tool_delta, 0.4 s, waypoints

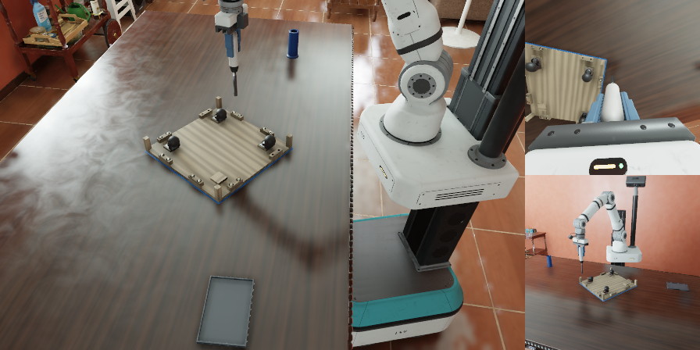R -85 564 1148, 0 100 0, 43 0 90, 30. Base. Camera 776, 0 68 73, 100 0 0

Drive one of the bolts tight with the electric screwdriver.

R503455511500501492470 B500500500
